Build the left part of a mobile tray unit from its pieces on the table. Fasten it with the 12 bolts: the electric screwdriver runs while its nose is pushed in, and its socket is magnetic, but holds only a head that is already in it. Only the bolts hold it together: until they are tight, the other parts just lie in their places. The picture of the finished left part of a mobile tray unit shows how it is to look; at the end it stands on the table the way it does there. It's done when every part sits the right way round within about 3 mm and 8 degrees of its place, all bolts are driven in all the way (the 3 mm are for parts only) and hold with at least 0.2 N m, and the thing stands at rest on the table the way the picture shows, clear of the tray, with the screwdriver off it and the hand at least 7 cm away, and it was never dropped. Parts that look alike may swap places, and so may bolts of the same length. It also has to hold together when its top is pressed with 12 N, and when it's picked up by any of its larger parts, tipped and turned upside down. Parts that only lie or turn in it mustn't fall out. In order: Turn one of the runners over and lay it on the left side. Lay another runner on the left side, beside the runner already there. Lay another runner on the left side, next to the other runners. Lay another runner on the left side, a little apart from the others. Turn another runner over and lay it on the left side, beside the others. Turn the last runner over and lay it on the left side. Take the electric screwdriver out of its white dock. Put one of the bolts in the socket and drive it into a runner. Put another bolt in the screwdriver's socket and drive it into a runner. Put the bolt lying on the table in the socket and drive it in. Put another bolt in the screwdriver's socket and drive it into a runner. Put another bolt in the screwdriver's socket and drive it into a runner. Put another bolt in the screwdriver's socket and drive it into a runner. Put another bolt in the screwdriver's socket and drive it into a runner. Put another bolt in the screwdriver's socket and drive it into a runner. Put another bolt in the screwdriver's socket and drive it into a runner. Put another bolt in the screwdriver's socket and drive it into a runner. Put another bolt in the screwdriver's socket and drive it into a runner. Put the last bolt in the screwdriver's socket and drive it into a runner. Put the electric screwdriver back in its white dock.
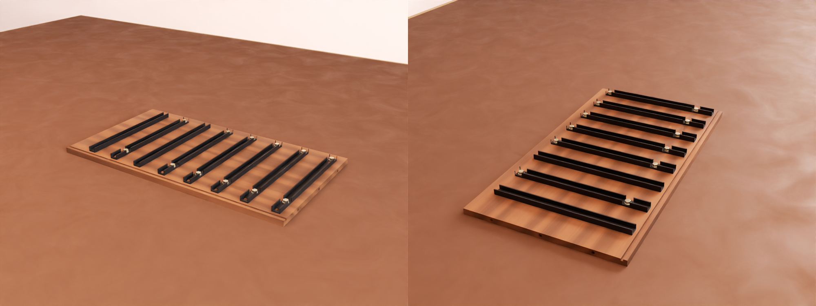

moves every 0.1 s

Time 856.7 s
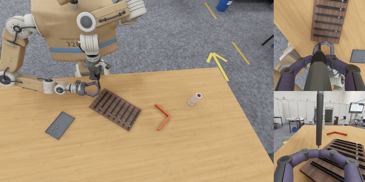C560 R468699359600504505505501400000t500492629i500505629e344680361 L467661360499600501467501406023t500519645i500480646e509581395

Ri500509501
hold
hold
hold
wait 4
R499499501 L501497501500501500500
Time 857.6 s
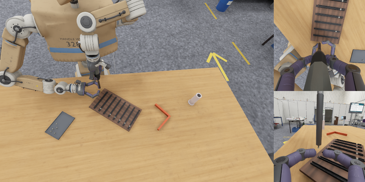C560 R468699359600504505505501400012t500486630i500514630e344680361 L467661360499600501466501406023t500519645i500480646e509581395

R492499501499500500500e493495497 L504495501500507500500
R484499499496500501500t500501500i500499500 L507495501500512500500
R482499495486498504500t500503499i500497499 L512503501500516500500e507497503
R483499490476497507500t500505498i500494498 L516512500500517500500
R486498486467496509500t500504498i500495497 L519517501500518500500
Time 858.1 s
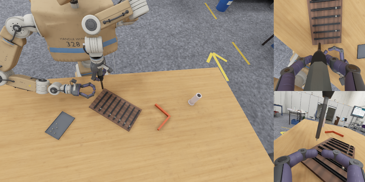C560 R460699356599511506508477403004t500489629i500510629e338674358 L473664359500600502445502417023t500519645i500480646e511580397

R486496484462495510500t500503499i500496498 L520517502500517501500
R486495484460494511500t500502499i500497499 L520516502500517500500
R486496485460494511500t500498502i500502503 L518515501500516500500
R486496485461491511500 L514513501500514500500
R487495484462488512500 L511511501500511500500
